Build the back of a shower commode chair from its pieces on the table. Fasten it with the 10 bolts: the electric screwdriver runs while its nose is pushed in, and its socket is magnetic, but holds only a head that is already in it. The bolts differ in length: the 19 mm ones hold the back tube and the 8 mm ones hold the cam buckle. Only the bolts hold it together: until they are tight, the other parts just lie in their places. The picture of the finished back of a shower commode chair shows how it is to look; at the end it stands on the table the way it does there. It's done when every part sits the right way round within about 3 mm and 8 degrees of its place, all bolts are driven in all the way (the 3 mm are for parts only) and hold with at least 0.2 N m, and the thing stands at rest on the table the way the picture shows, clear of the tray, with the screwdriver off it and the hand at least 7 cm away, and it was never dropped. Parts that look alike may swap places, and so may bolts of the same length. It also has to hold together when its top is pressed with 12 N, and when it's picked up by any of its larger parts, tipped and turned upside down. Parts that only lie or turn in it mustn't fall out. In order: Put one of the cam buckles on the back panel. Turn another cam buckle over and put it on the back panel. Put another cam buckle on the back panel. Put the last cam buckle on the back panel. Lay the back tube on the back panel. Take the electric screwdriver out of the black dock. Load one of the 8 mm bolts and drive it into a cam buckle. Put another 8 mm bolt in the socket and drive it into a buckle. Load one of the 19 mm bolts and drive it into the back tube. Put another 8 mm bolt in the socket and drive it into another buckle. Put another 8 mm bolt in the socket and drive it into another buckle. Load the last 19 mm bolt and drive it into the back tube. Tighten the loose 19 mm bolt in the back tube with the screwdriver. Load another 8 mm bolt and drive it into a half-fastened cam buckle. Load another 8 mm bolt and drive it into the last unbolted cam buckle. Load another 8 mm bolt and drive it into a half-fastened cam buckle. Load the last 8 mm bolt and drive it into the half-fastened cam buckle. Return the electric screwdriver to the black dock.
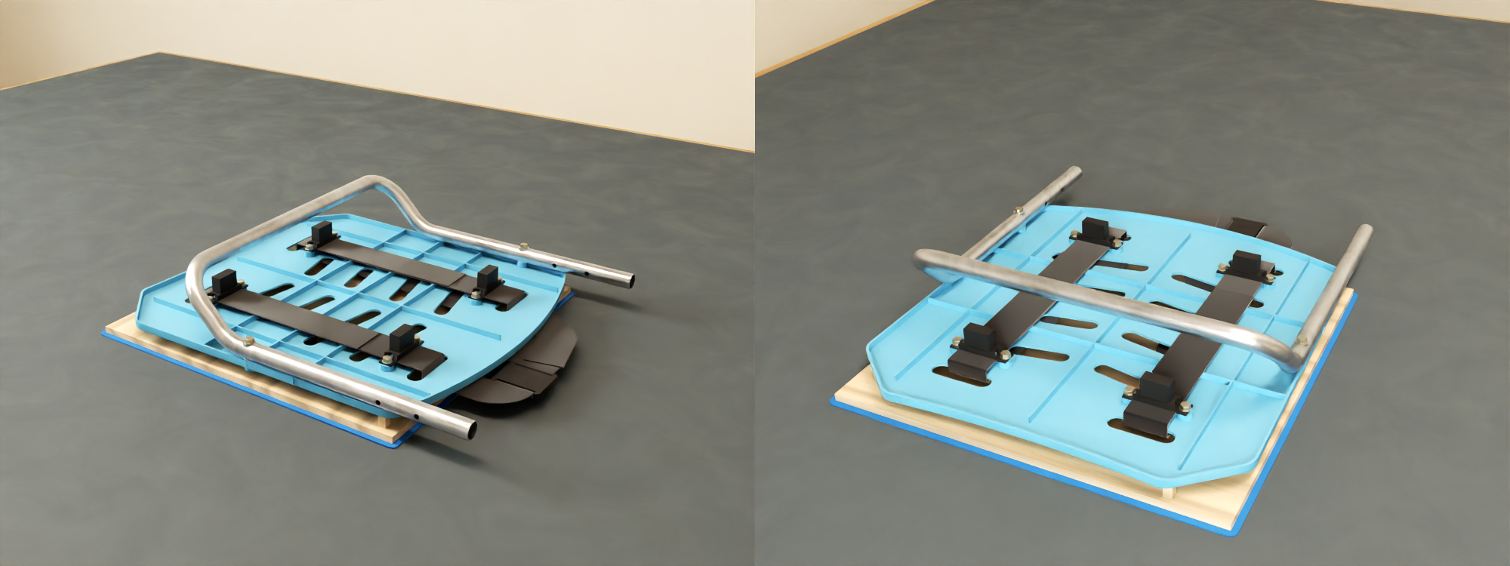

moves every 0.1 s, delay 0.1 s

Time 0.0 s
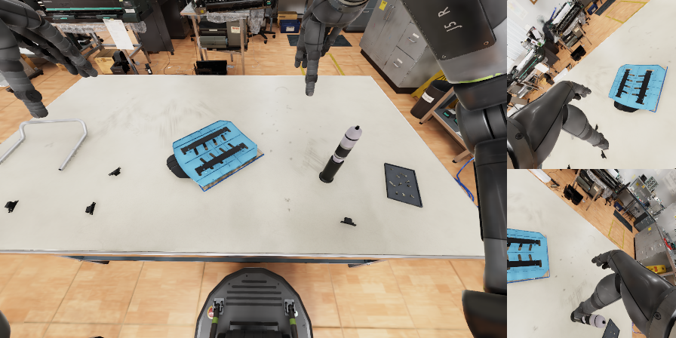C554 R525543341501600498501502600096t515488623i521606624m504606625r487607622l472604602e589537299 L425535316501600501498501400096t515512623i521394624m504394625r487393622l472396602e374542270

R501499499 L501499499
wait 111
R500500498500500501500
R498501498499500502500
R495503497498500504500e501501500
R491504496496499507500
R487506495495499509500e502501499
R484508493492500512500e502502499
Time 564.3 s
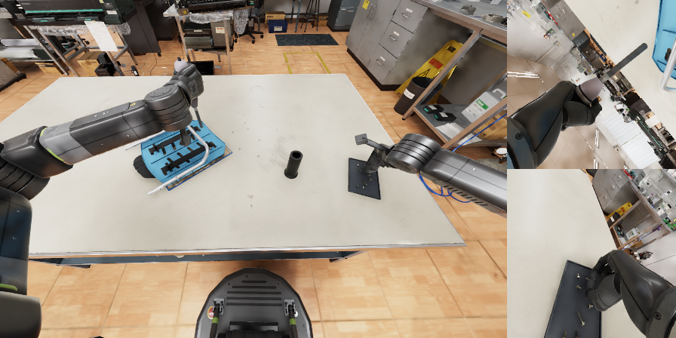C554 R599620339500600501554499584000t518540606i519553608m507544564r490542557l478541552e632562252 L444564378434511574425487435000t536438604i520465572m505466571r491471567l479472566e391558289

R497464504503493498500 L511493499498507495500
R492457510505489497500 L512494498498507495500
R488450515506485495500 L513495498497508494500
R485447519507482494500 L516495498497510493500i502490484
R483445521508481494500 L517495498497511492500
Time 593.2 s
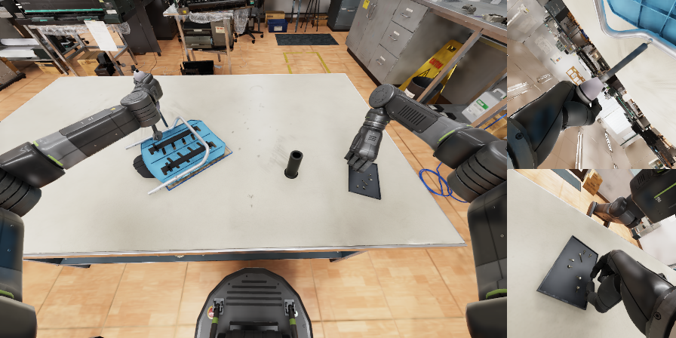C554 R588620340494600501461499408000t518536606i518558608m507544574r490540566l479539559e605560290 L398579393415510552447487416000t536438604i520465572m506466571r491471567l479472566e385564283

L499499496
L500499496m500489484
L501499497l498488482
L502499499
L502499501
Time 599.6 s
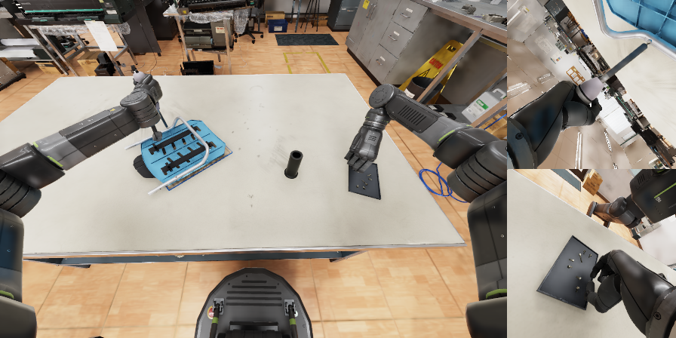C554 R588620340494600501461499408000t518536606i518558608m507544574r490540566l479539559e605560290 L398579393415510552447487416000t536438604i520465572m506466571r491471567l479472566e385564283

L500503500
hold
L500502499m499489484r499486488
hold
L501502499
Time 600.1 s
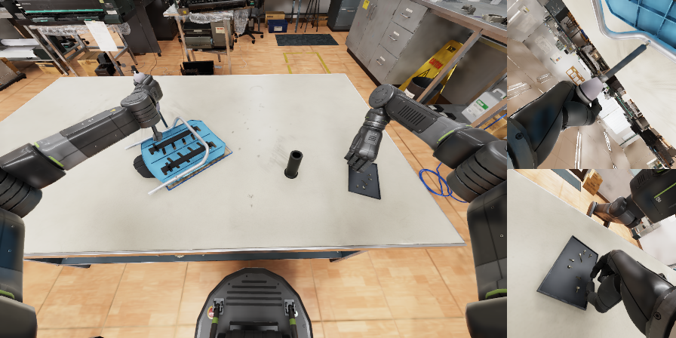C554 R588620340494600501461499408000t518536606i518558608m507544574r490540566l479539559e604561290 L398580393415510552447487416000t536438604i520465571m505466571r491470567l479472566e385565283

hold
Ll499488481
L500502499
hold
Lm500489484
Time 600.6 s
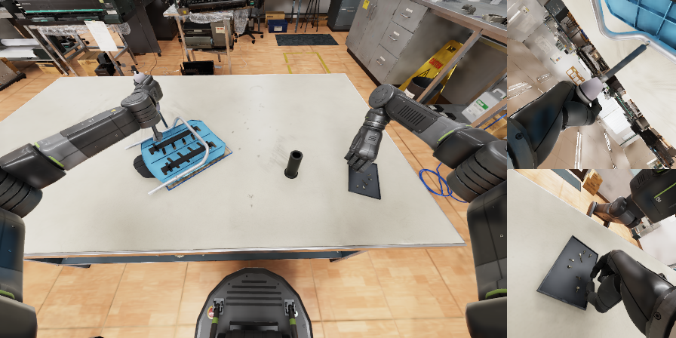C554 R588620340494600501461499408000t518536606i518558608m507544574r490540566l479539559e604561290 L398580393415510552447487416000t536438604i520465571m505466571r491470567l479472566e385565283

L501502499
hold
R501499499
R506501497500504500500
R511503494500507500500
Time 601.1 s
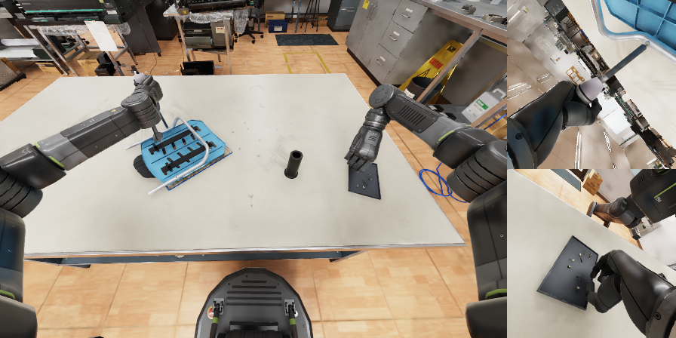C554 R589620340494600502460499408000t518536606i518558608m507544574r490540566l479539559e605561290 L398580393415510552447487416000t536438604i520465571m505466571r491470567l479472566e385565283

R515505493500510500500
R513505493500509500500 L501502499i502490483m501489484
R509505496
R503505498
R500505499
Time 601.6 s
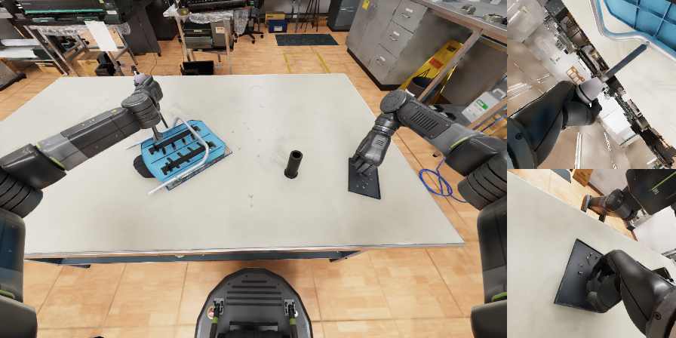C554 R594623338494600502450499413000t518536606i518558608m507544574r490540566l479539559e609562286 L398580393415510552447487416000t536438604i520465572m506466571r491470567l479472566e385565283

R499504499e500499501 Lr498486488
R499503499 L500500499e501499501
R500502499 L500498499
L500497499i501490483m500489484
L501498499
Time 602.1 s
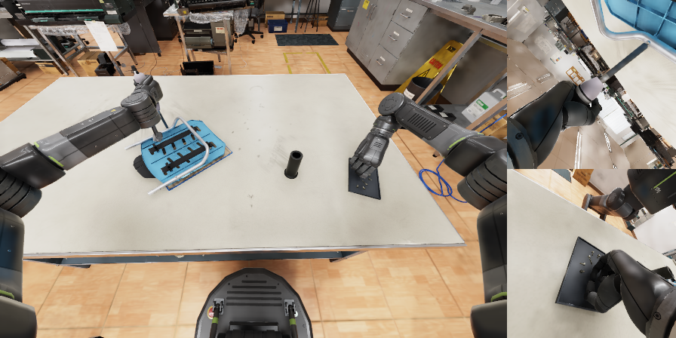C554 R594625338494600502450499413000t518536606i518558608m507544574r490540566l479539559e608562287 L398580393415510552447487416000t536438604i520465572m506466571r491471567l479472566e385565283

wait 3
L500498499i502490483
Lm499489484
Ll499488480
hold
hold
Lr498486487
hold
